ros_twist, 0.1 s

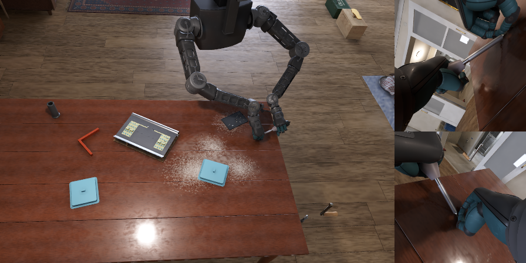R 599 34 -4, 0 0 -100, 100 8 0, 0, tips 16 41 106, 20 50 107, 6 45 64, -10 43 56. L 646 185 23, 65 22 -73, -73 46 -51, 0, tips 36 -63 103, 20 -35 71, 6 -34 71, -9 -30 65. Base. Camera 1374 -792 1419, -53 28 -80, 37 92 8

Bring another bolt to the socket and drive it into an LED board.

right_twist: {linear: {x: 0.000, y: 0.000, z: 0.000}, angular: {x: 0.00, y: 0.00, z: 0.00}}
right_gripper: {position: 0.000}
right_thumb: {thumb_x: 0.000, thumb_y: 0.000, thumb_z: 0.000}
right_index: {index_x: 0.000, index_y: 0.000, index_z: 0.000}
right_middle: {middle_x: 0.000, middle_y: 0.000, middle_z: 0.000}
right_ring: {ring_x: 0.000, ring_y: 0.000, ring_z: 0.000}
left_twist: {linear: {x: -0.004, y: -0.013, z: 0.008}, angular: {x: 0.00, y: 0.00, z: 0.00}}
left_gripper: {position: 0.000}
left_thumb: {thumb_x: 0.000, thumb_y: 0.000, thumb_z: 0.000}
left_index: {index_x: 0.000, index_y: 0.000, index_z: 0.000}
left_middle: {middle_x: 0.000, middle_y: 0.000, middle_z: 0.000}
left_ring: {ring_x: 0.000, ring_y: 0.000, ring_z: 0.000}
cmd_vel: {linear: {x: 0.000, y: 0.000}, angular: {z: 0.00}}
